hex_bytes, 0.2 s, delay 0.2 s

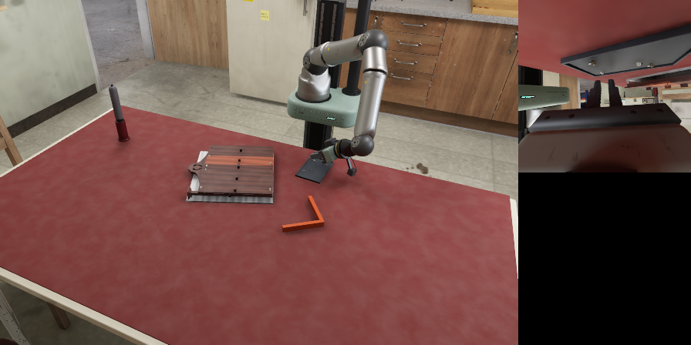R 216 821 1258, -57 57 59, -72 0 -70, 13. Base. Camera 1616, 0 58 81, 100 0 0

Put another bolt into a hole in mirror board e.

803802806800800800E18800800800
